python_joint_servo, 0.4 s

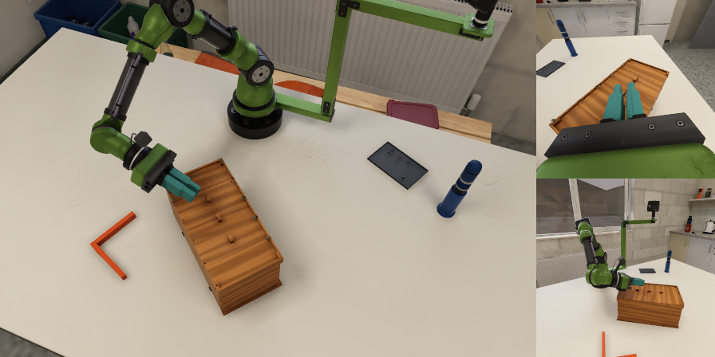R joints 42 35 27 95 25 96 16, 441 34 224, 10 94 -34, 98 -4 17, 11. Camera 871 370 1014, -54 -20 -82, -36 93 1
arm.servo_j([0.731, 0.611, 0.469, 1.657, 0.434, 1.684, 0.277])
arm.gripper.move(0.011)

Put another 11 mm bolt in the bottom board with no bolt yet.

arm.servo_j([0.548, 0.451, 0.496, 1.786, 0.576, 1.377, 0.309])
arm.gripper.move(0.010)
